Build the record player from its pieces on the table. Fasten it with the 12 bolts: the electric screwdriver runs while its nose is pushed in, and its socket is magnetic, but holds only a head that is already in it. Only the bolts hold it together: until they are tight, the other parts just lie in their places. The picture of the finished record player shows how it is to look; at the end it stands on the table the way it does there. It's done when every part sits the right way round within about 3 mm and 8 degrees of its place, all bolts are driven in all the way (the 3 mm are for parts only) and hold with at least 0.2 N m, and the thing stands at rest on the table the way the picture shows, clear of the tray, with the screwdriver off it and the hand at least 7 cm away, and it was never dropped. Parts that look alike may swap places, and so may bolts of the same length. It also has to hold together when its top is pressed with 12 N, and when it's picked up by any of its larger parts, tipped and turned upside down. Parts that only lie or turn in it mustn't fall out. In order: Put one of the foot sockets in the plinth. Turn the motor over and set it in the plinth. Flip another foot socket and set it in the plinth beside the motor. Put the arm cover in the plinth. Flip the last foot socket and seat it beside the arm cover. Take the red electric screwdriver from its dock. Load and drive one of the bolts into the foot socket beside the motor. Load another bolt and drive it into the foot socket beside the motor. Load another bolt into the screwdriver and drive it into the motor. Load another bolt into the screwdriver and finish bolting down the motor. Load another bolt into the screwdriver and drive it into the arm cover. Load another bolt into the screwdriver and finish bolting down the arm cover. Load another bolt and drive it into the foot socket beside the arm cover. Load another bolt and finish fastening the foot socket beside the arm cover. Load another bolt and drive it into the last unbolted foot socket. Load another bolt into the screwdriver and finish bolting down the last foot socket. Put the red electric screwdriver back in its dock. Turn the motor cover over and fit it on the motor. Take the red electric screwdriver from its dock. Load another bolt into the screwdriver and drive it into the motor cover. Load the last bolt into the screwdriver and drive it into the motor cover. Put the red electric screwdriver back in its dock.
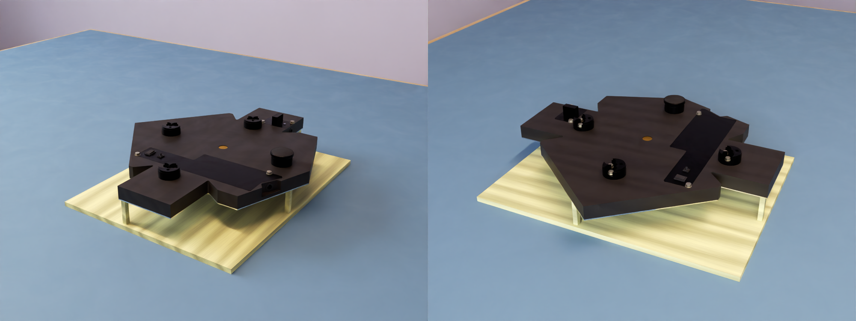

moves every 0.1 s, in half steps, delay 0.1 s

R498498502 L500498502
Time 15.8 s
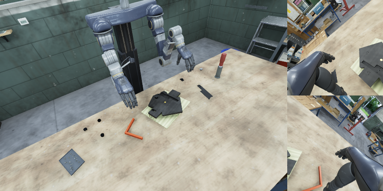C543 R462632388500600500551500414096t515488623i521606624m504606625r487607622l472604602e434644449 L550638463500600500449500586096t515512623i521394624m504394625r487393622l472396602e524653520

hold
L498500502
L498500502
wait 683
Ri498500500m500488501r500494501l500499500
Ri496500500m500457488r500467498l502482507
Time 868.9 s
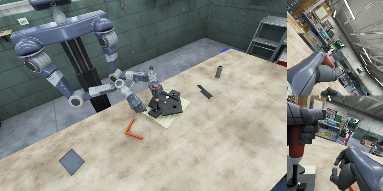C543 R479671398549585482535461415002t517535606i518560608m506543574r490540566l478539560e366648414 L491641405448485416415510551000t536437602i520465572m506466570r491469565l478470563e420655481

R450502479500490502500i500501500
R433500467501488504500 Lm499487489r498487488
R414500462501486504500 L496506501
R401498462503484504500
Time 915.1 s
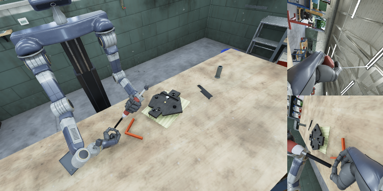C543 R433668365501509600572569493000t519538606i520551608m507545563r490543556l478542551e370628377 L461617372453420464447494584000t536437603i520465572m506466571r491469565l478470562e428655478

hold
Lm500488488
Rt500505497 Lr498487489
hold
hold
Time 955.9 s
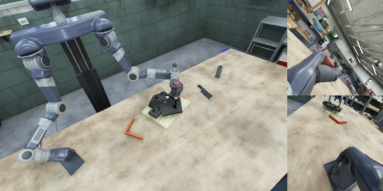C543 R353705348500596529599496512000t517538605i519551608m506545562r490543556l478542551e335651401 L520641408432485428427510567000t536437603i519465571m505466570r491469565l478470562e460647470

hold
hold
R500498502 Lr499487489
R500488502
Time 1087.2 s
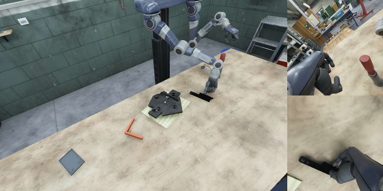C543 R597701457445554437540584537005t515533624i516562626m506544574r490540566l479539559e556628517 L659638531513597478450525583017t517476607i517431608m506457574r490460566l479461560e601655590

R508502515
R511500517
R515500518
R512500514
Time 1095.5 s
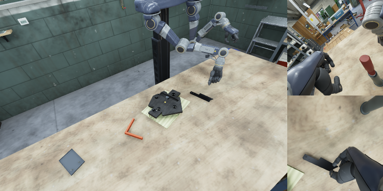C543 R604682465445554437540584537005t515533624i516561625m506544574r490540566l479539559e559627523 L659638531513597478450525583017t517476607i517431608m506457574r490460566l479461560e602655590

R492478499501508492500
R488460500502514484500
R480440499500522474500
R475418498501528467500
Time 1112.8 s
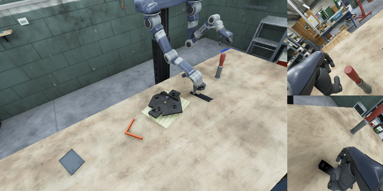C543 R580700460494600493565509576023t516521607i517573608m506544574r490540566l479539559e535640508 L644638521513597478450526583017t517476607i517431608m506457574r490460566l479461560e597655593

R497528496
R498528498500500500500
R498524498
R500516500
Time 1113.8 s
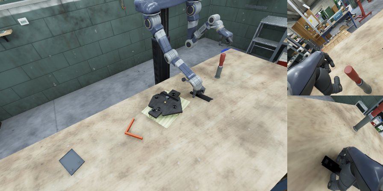C543 R579708459494600493565509576023t517521607i516573607m506544574r490540566l479539559e535638506 L644638520513597478450526583017t517476607i517431608m506457574r490460566l479461560e597655593

hold
hold
hold
hold
Ri499501500
hold
hold
hold
hold
R498500502
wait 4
R498500500
hold
Rt500505500i500497501
Rt501505500i501495501
Ri501495500
Ri501495500
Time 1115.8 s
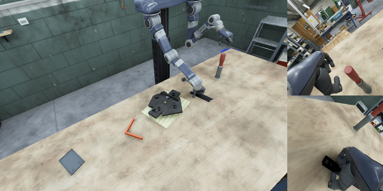C543 R579708459494600493565509576018t517524607i517570608m506544574r490540566l479539559e535638506 L644638521513597478450526583017t517476607i517431608m506457574r490460566l479461560e597655593

Rt500501500i500495500
Rt500501499i500495500
Rt500498499i500500499
R498500500t500503499i501497499m500500498r500500499l500500499
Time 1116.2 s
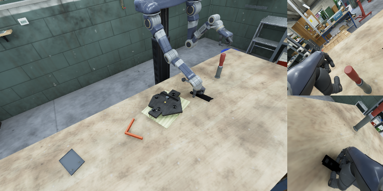C543 R579708459494600493565509576014t517526606i517565608m506544574r490540566l479539559e535638506 L644638521513597478450526583017t517476607i517431608m506457574r490460566l479461560e597655593

Rt500505499i501495498m500500497r500500497l501500497
R498498500
R498498500m500500497r500500497
Rt500503500i500497500m500500497r500500497l501500497
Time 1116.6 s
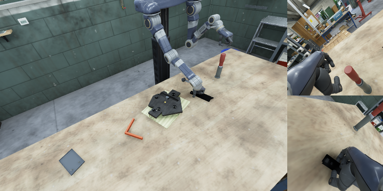C543 R579708459494600493565509576008t517530605i518561606m506544571r490540563l479539557e534638505 L644638520513597478450526583017t517476607i517431608m506457574r490460566l479461560e597655593

R498498500m500500497
R498498498m500500497r500500497
Rt500503499i500497499m500500497r500501498l500501498
Rm500500497l500501499
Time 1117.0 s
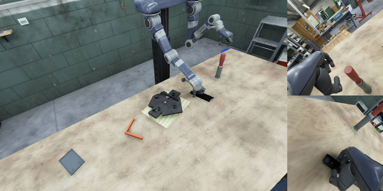C543 R579708459494600493565509576005t517532606i518559607m506544568r490540560l480539554e534638505 L644638521513597478450526583017t517476607i517431608m506457574r490460566l479461560e597655593

R496500503t501503499i501496499
Rt501503499m500501498r499501498l500501499
Ri501496499m500501498
Rt500503500i500496499l500501498
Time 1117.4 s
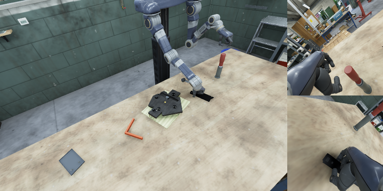C543 R579708459494600493565509576002t518534605i519558607m506545565r490541558l479540553e534638505 L644638520513597478450526583017t517476607i517431608m506457574r490460566l479461560e597655593

Ri500496499r500501498l500501499
Rt500503500m500500499l500501499
Rt500504499i501495498r500501499
Rr500502499
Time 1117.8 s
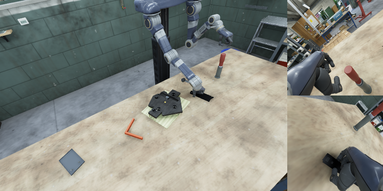C543 R579708459494600493565509576001t518535606i519557607m506545563r490542556l478542551e534638505 L644638521513597478450526583017t517476607i517431608m506457574r490460566l479461560e597655593

hold
hold
hold
hold
hold
hold
hold
hold
Ri501495497
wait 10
R500494502
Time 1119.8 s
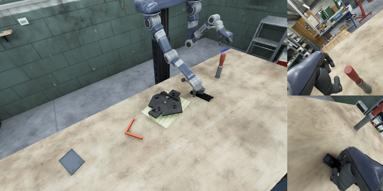C543 R579708459494600493565509576000t517536606i519556607m506545563r490543555l478542551e534638505 L644638521513597478450526583017t517476607i517431608m506457574r490460566l479461560e597655593

R500488500
R498474502
R498456502
R496444503500504500500
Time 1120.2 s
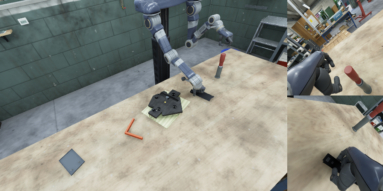C543 R579703459494600493565509576000t518536606i519555607m506545563r490543556l478542551e534639506 L644638520513597478450526583017t517476607i517431608m506457574r490460566l479461560e597655593

R494438501500512500500
R488446500502524500500
R479460495502538498500
R473476492502550498500
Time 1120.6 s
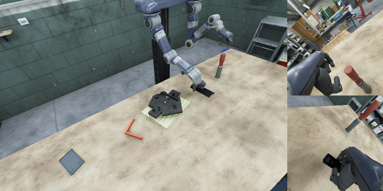C543 R576691458494600494578508563000t518536606i519555607m506545563r490543556l478542551e533642511 L644638521513597478450526583017t517476607i517431608m506457574r490460566l479461560e597655593

R468486491499558496500 L498498500
R464492489499562496500t501503499
R464494489499562496500
R466494489499562496500
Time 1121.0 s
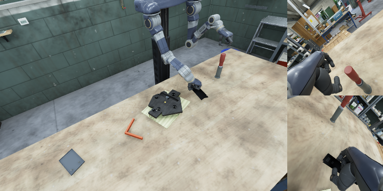C543 R569689456495600497598506521000t518536606i519555607m506545563r490543556l478542551e528648520 L644638520513597478450526583017t517476607i517431608m506457574r490460566l479461560e597655593

R466494489499562496500t500503499
R466494491501564496500e480518545
R466494491501564496500
R466496491499562496500
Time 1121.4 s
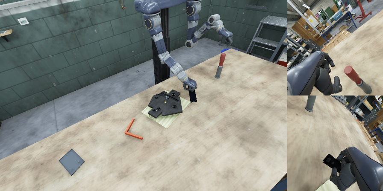C543 R562688453497600500596503473000t518535606i519554606m506545563r490543556l478542551e522652530 L644638520513597478450526583017t517476607i517431608m506457574r490460566l479461560e597655592

R466496491498562498500
R467494493498562498500
R465492495498564498500
R465492493496564499500
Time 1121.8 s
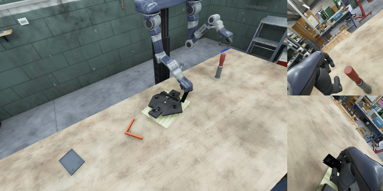C543 R554687451499600500573501432000t518535606i519554606m506545563r490543556l478542551e514655539 L644638520513597478450526583017t517476607i517431608m506457574r490460566l479461560e597655592

R469492493494562499500
R469494493494562501500
R466496491494564501500
R466494491492564501500i500498499
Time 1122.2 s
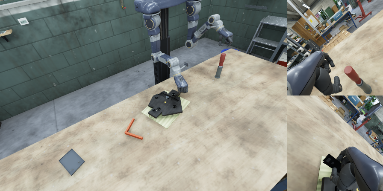C543 R547686449498600496533497406000t518535606i519554606m506545563r490543556l478542551e507655543 L644638520513597478450526583017t517476607i517431608m506457574r490460566l479461560e597655592

R466494491492564503500
R466494491494564503500
R469494493494564501500
R469494493494564501500
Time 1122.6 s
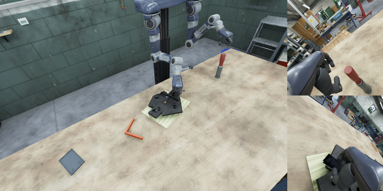C543 R540684446494600493485492401000t518536606i519554607m506545563r490543556l478542551e509655542 L644638520513597478450526583017t517476607i517431608m506457574r490460566l479461560e597655592

R469494493494564503500
R473498492494558503500t500504498e555492486
R476504491494552503500
R481512495496540503500
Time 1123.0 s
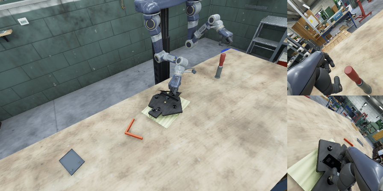C543 R534684444489599492444488418000t518536606i519554607m506545563r490543556l478542551e519654539 L644638520513597478450526583017t517476607i517431608m506457574r490460566l479461560e597655592

R484518498498526502500
R490518501498514500500
R494516501498506500500
R498510500
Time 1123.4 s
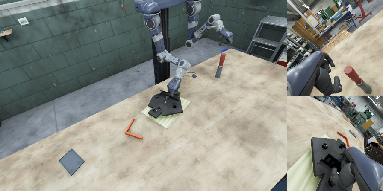C543 R531688444487599492434486426000t518536606i519554607m506545563r490543556l478542551e521653538 L644638520513597478450526583017t517476607i517431608m506457574r490460566l479461560e597655592

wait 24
Ri500498499
hold
hold
hold
hold
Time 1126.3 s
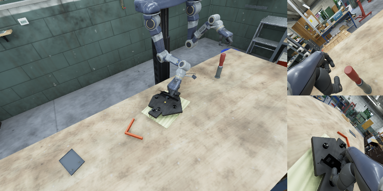C543 R531689444487599493434486426000t518536606i519554607m506545563r490543556l478542551e521653538 L644638520513597478450526583017t517476607i517431608m506457574r490460566l479461560e597655592

Rt499504497
hold
hold
hold
Rt500504498
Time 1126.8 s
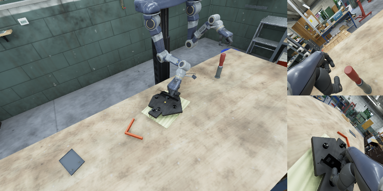C543 R531689444487599493434486426000t518536606i519554607m506545563r490543556l478542551e521653538 L644638520513597478450526583017t517476607i517431608m506457574r490460566l479461560e597655592

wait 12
R498502502502502500500
R498504502502504502500
R498508502505504503500
R498514500507506507500
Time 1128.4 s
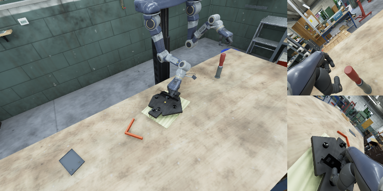C543 R531690444486599494433486427000t518536606i519554607m506545563r490543556l478542551e523653537 L644638520513597478450526583017t517476607i517431608m506457574r490460566l479461560e597655592

R496516501507508507500
R500514500507508507500
R500512500505508507500
R502508500503506506500
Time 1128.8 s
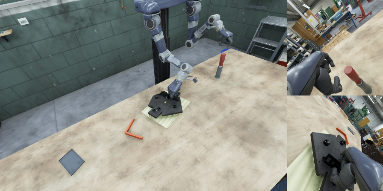C543 R531693444481598501430487430000t518536606i519554607m506545563r490543556l478542551e527651534 L644638520513597478450526583017t517476607i517431608m506457574r490460566l479461560e597655592

R500504500
hold
R498500502502500500500
hold
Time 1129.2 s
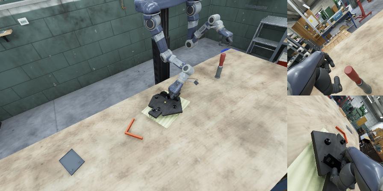C543 R531694444479598502428486432000t518536606i519554607m506545563r490543556l478542551e529651533 L644638520513597478450526583017t517476607i517431608m506457574r490460566l479461560e597655593

hold
Ri500498499
hold
hold
Rt500505497i500497499
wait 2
